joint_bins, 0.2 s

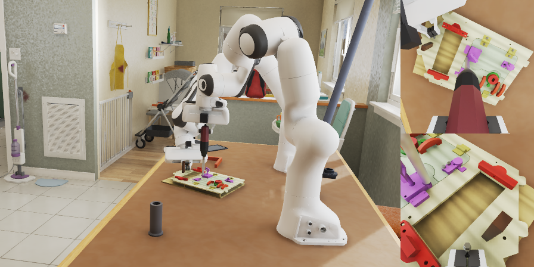R joints -6 38 22 121 56 48 35, 531 -107 38, -27 74 -62, 94 34 0, 2. L joints -19 16 66 125 -19 49 -31, 445 -32 235, 0 -2 -100, -100 0 0, 34. Camera 208 1623 590, 15 -96 -22, -99 -16 4

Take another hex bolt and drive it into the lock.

128 128 128 128 128 128 128 0 125 125 131 127 131 130 126 0
